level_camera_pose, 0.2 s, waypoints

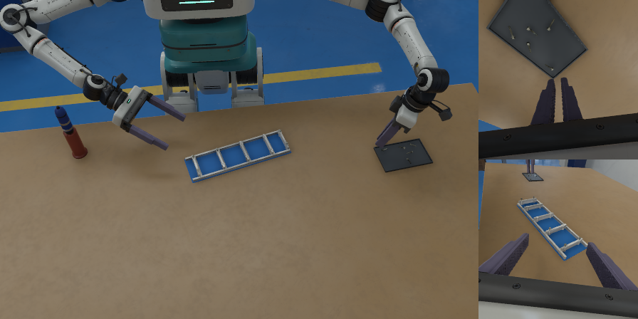R -250 1067 957, 85 42 -32, -35 0 -94, 109. L 367 1106 929, -32 95 4, -39 -9 -92, 12. Base. Camera 1920, -4 78 62, 100 5 0
R437767489585542468465500406109 L592777482468595504461491408012 B500500500

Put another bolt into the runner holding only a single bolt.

L602778482476597502487498401012
